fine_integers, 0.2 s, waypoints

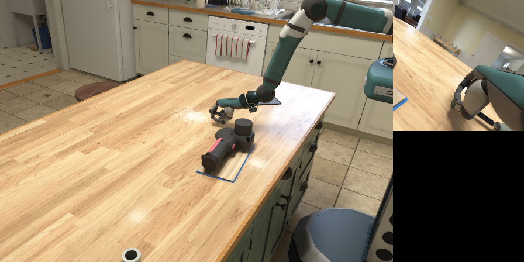R 655 260 18, 33 27 -90, 91 17 39, 0, tips 18 39 106, 19 51 108, 6 44 66. Base. Camera 78 1395 653, 45 -76 -47, -85 -52 4
65459,25990,1800,18466,23326,6563,0,1840,3903,10630,1913,5122,10794,644,4402,6552,0,0,0

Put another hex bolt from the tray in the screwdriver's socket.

65512,24854,1146,18545,23015,6850,32,1929,4312,10420,2013,4726,10493,644,4501,6403,0,0,0
